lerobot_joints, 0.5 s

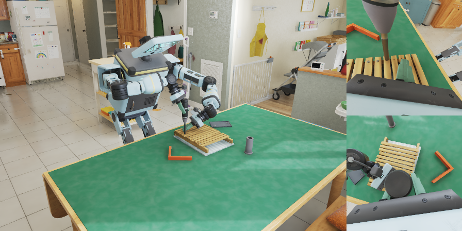R joints 121 22 -87 106 -114 77 -119, 545 2 211, 47 22 -85, 43 -91 0, 36. L joints 102 30 -97 76 -37 59 -93, 505 29 60, -32 -79 -53, -92 39 -1, 0. Torso joints 385. Base. Camera 1716 -1017 804, -73 57 -37, 62 78 0
{"right_j1.pos": 120.5, "right_j2.pos": 21.7, "right_j3.pos": -86.6, "right_j4.pos": 106.1, "right_j5.pos": -114.2, "right_j6.pos": 77.5, "right_j7.pos": -118.5, "right_grip.pos": 33, "left_j1.pos": 102.3, "left_j2.pos": 29.8, "left_j3.pos": -96.8, "left_j4.pos": 76.0, "left_j5.pos": -37.2, "left_j6.pos": 58.9, "left_j7.pos": -92.9, "left_grip.pos": 0, "t1.pos": 385.4, "forward.pos": 0.0, "left.pos": 0.0, "turn_left.pos": 0.0}

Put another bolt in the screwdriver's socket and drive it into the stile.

{"right_j1.pos": 119.3, "right_j2.pos": 21.6, "right_j3.pos": -84.9, "right_j4.pos": 106.0, "right_j5.pos": -114.6, "right_j6.pos": 78.8, "right_j7.pos": -119.3, "right_grip.pos": 24, "left_j1.pos": 102.5, "left_j2.pos": 29.9, "left_j3.pos": -96.9, "left_j4.pos": 76.2, "left_j5.pos": -37.4, "left_j6.pos": 58.8, "left_j7.pos": -92.8, "left_grip.pos": 0, "t1.pos": 384.5, "forward.pos": 0.2, "left.pos": 0.0, "turn_left.pos": 0.0}
